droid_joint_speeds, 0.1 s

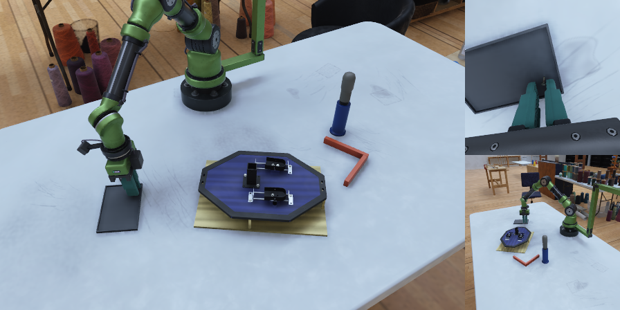R joints 49 41 -5 93 -4 57 -136, 293 -357 20, 5 8 -100, -86 50 0, 14. Camera 1015 -469 768, -64 36 -68, 49 87 -1

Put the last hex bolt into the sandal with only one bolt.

[0.00, 0.03, 0.00, -0.08, -0.02, 0.06, -0.01, 0.86]
